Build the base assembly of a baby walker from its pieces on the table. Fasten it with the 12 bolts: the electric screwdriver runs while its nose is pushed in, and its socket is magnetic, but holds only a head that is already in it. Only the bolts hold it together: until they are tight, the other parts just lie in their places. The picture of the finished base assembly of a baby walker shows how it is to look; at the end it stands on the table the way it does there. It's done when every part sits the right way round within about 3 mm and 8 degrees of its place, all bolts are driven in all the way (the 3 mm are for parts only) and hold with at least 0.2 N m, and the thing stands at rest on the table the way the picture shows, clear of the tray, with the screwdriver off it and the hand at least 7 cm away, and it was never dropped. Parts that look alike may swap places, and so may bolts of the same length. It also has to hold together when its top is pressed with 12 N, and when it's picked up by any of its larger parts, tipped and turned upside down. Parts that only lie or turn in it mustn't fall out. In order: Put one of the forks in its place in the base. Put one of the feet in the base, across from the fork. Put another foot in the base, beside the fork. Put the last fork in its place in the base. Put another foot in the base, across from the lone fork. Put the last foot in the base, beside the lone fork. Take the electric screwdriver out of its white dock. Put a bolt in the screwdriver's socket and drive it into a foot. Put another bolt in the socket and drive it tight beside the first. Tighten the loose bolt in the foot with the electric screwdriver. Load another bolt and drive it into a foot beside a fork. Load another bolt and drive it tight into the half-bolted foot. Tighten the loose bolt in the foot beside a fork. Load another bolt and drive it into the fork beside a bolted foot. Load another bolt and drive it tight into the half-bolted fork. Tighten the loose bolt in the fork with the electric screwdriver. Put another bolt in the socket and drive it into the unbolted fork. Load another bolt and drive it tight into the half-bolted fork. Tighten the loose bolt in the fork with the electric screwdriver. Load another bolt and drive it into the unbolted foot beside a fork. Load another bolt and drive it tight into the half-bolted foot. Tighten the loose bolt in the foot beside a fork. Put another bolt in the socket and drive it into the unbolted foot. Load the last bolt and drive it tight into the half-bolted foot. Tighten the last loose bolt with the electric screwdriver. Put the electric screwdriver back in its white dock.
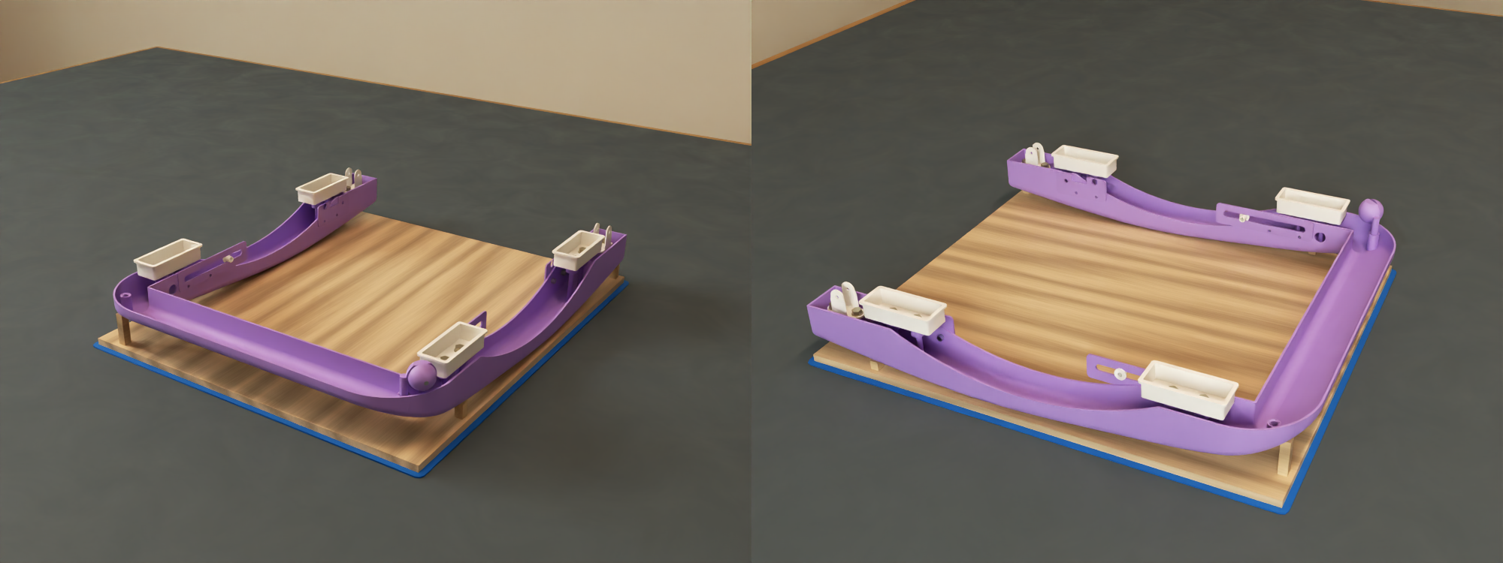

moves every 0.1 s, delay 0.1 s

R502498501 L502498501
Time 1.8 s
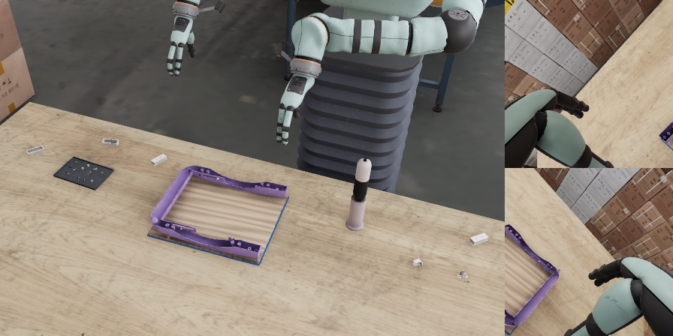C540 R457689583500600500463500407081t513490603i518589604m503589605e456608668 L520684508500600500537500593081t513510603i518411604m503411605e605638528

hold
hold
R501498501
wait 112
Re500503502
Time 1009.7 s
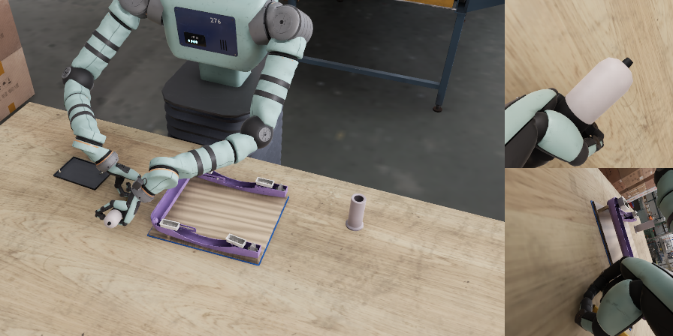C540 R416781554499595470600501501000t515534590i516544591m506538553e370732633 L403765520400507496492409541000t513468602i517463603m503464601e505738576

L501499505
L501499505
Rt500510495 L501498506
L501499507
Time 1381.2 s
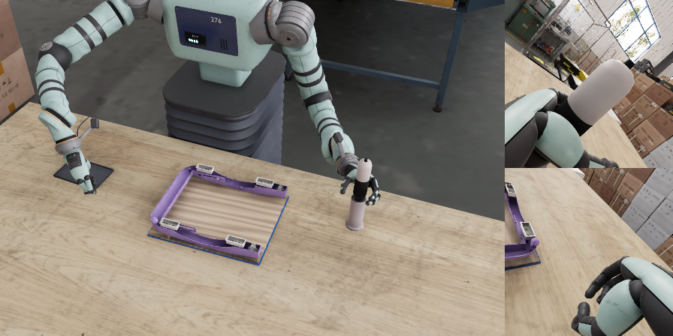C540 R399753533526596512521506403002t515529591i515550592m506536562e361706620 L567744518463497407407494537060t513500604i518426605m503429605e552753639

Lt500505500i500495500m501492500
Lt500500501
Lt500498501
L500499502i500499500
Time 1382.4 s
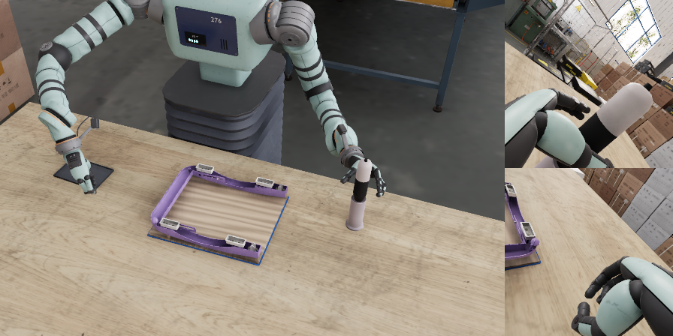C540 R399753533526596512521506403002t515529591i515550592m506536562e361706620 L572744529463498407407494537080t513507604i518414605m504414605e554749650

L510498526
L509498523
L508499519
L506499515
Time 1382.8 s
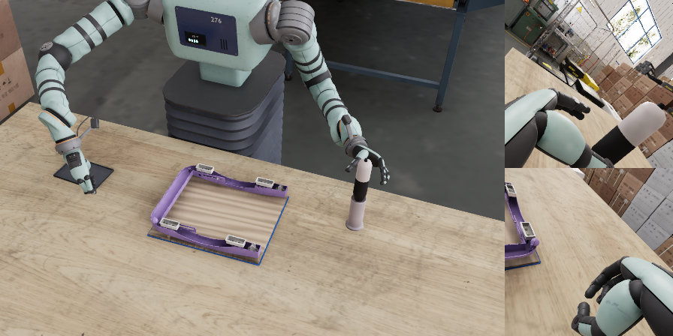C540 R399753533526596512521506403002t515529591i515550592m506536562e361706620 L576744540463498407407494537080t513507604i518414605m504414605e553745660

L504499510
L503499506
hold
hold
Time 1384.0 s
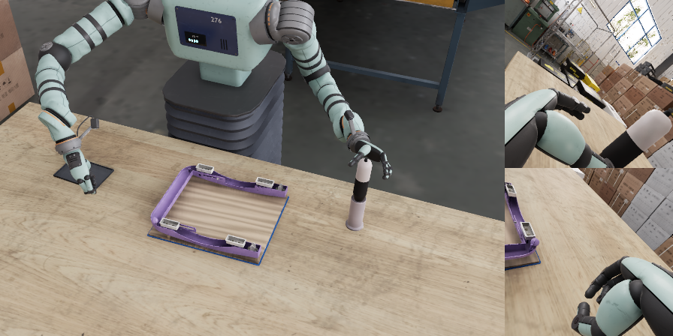C540 R399753533526596512521506403002t515529591i515550592m506536562e361706620 L578744545463497407407494537080t513507604i518414605m504414605e553743664

done
